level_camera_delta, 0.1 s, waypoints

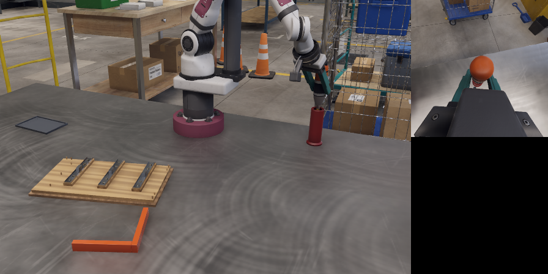R 332 383 1187, 42 79 45, 73 0 -68, 34. Camera 1318, 0 41 91, 100 1 0

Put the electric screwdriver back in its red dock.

R499517500500501500466
